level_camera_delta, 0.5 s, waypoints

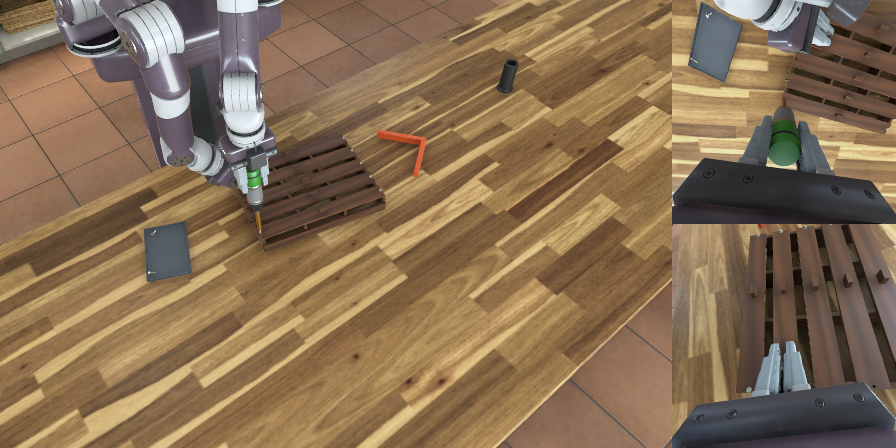R -190 961 928, 57 74 35, 52 0 -85, 8. L -159 814 775, -2 100 3, 85 0 52, 33. Base. Camera 1022, 1 77 63, 100 -1 0

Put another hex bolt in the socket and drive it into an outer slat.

R501502501500500501501 L501503497501500500467 B500500500
